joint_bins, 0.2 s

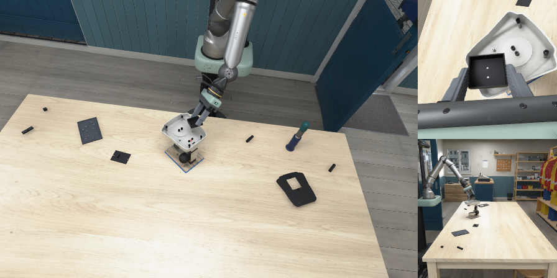R joints -29 29 -25 119 -81 21 -22, 592 -46 1027, 53 -46 -71, -84 -37 -39, 56. Torso joints 588. Base. Camera 1216 -13 1788, -57 3 -82, -8 99 9

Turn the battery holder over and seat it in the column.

135 131 120 134 93 116 102 106 128 128 128 128
